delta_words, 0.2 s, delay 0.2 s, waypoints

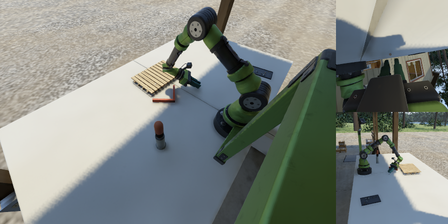R 188 503 583, 87 48 -10, 11 0 99, 15. Camera 1297, 0 80 59, 100 0 0

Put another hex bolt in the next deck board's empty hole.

R left 1 down 15 near 1 tipaway 0
